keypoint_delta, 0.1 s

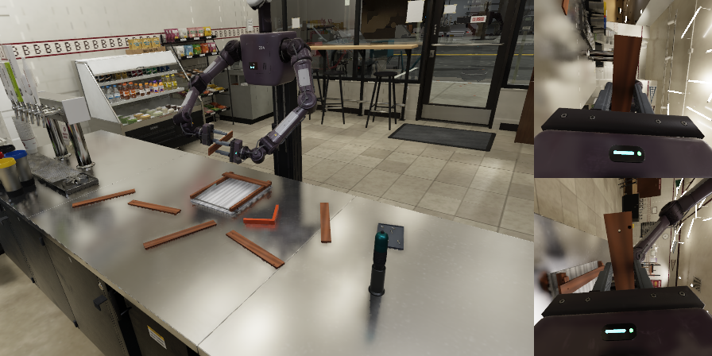R -261 540 1718, 94 17 -29, 17 -99 -5, 37. L -278 543 1588, -94 -17 29, 16 -99 -5, 37. Base. Camera 751, -2 42 91, 100 6 0

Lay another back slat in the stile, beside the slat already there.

R500500500497521502504476499 L500501500494535503506463499 B500500500
